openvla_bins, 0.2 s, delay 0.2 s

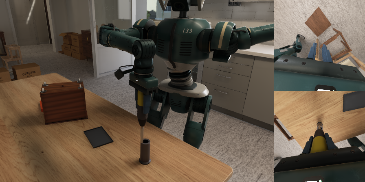R 20 59 730, -1 93 37, -54 -32 78, 37. L 640 107 662, -1 92 39, -20 38 -90, 20. Base. Camera 577, 1 -93 -38

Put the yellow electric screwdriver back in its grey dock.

128 128 128 128 128 128 2 128 128 128 128 128 128 46 128 128 128
